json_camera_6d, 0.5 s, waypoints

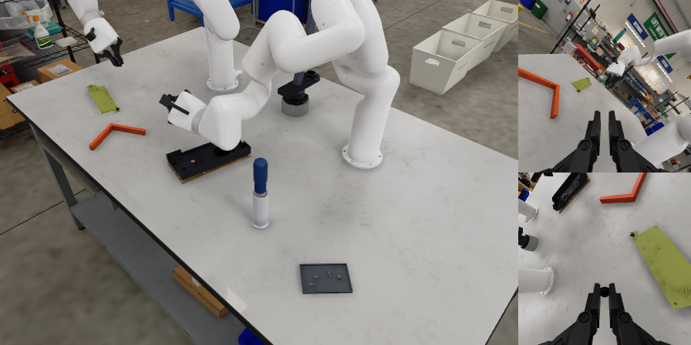R -534 -425 1524, 52 85 9, -84 50 21, 11. L -271 -215 1240, -72 -46 53, 49 -87 -8, 11. Camera 818, 0 -75 -66
{"right": {"position": [-0.534, -0.425, 1.524], "rotation": [-0.134, 0.181, -0.974, -0.844, 0.495, 0.208], "gripper": 0.011}, "left": {"position": [-0.271, -0.215, 1.240], "rotation": [-0.494, -0.201, -0.846, 0.492, -0.867, -0.081], "gripper": 0.011}}

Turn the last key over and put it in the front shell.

{"right": {"position": [-0.492, -0.356, 1.436], "rotation": [-0.255, 0.009, -0.967, -0.728, 0.657, 0.198], "gripper": 0.000}, "left": {"position": [-0.277, -0.218, 1.245], "rotation": [-0.492, -0.196, -0.848, 0.491, -0.867, -0.084], "gripper": 0.011}}
